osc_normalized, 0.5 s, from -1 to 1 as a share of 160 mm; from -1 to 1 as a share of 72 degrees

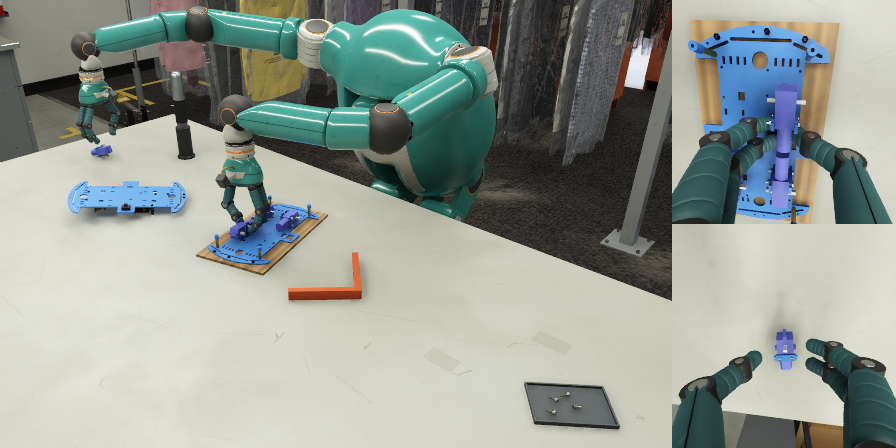R 547 -610 69, 0 -1 -100, 97 23 0, 47, tips 0 -33 145, 12 32 147, -12 32 147. L 570 17 31, 7 10 -99, 28 -96 -8, 11, tips 0 14 144, 12 -17 146, -12 -12 147. Base. Camera 1278 932 651, -64 -60 -48, -68 73 0

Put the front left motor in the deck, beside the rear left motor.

[0.000, 0.000, 0.000, 0.000, 0.000, 0.000, 0.25, 0.000, 0.000, 0.000, 0.000, 0.000, 0.000, 0.000, 0.000, 0.000, -0.010, 0.006, -0.004, 0.000, 0.000, 0.000, 1.00, 0.000, 0.000, 0.000, 0.000, 0.000, 0.000, 0.000, 0.000, 0.000, 0.000, 0.000, 0.000]
